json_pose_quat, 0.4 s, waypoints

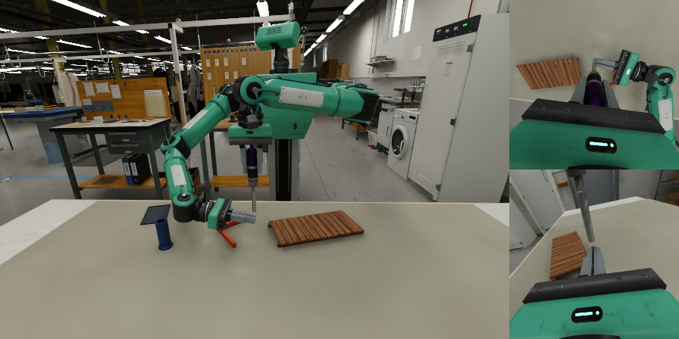R 679 -32 126, -9 98 -16, 100 9 0, 2. L 681 -23 287, 0 0 -100, 9 -100 0, 29. Base. Camera 1316 118 515, -92 -20 -33, -19 98 -4
{"right": {"position": [0.679, -0.032, 0.126], "rotation": [0.477, -0.515, -0.562, -0.437], "gripper": 0.002}, "left": {"position": [0.681, -0.023, 0.287], "rotation": [0.001, -0.999, -0.047, 0.001], "gripper": 0.029}, "base": [0.000, 0.000, 0.000]}

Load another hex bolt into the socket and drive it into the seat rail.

{"right": {"rotation": [0.477, -0.514, -0.562, -0.438], "gripper": 0.003}, "left": {"position": [0.680, -0.022, 0.277], "gripper": 0.000}}
